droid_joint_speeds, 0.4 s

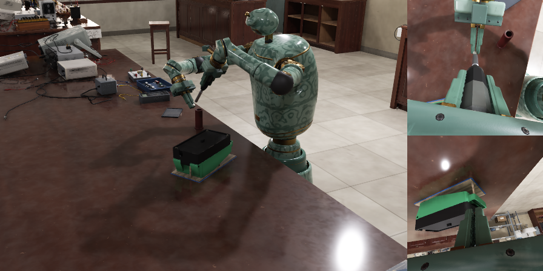R joints 92 10 -73 70 138 -92 148, 528 87 181, -30 62 -72, -91 -42 1, 4. L joints 114 62 -74 117 136 -89 12, 483 183 313, 24 -52 -82, -95 -32 -8, 29. Torso joints 225. Base. Camera 982 2056 843, -23 -90 -37, -97 25 -1

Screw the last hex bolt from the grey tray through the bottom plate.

[0.00, 0.00, 0.00, 0.00, 0.00, 0.00, 0.00, 1.00, -0.01, -0.04, -0.04, 0.01, -0.08, 0.05, 0.14, 0.83, 0.000, 0.000, 0.000, 0.000]
